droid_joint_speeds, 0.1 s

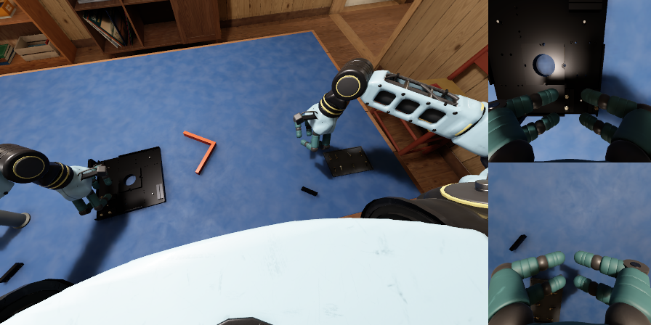R joints 36 74 -48 121 83 -80 36, 381 -265 865, -2 20 -98, 100 10 0, 10, tips 19 -13 109, 19 13 109, -19 13 109, -19 -13 109. L joints 38 85 -62 117 82 -67 34, 367 350 815, 1 -12 -99, -100 -6 0, 26, tips 19 21 109, 19 -21 109, -19 -21 109, -19 21 109. Torso joints 681. Base. Camera 113 -14 1360, 43 -10 -90, -22 -97 0

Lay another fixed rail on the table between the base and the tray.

[0.00, 0.00, 0.00, 0.00, 0.00, 0.00, 0.00, 0.91, 0.000, 0.000, 0.000, 0.000, 0.000, 0.000, 0.000, 0.000, 0.000, 0.000, 0.000, 0.000, 0.11, -0.16, 0.08, 0.17, -0.06, -0.27, 0.12, 0.77, 0.000, 0.000, 0.000, 0.000, 0.000, 0.000, 0.000, 0.000, 0.000, 0.000, 0.000, 0.000, 0.000, 0.000, 0.000, 0.00]
